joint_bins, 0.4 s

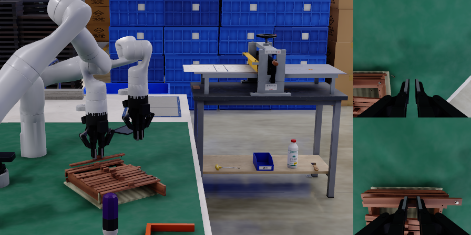R joints 33 45 -36 92 31 54 45, 343 78 92, -1 0 -100, 82 58 -1, 17. L joints -24 76 -99 101 -106 -96 -24, 482 198 125, 0 0 -100, 82 57 0, 11. Camera 585 -1731 669, 2 97 -24, 100 -2 0

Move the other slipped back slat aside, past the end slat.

129 132 130 128 129 126 127 33 128 128 128 128 128 128 128 33
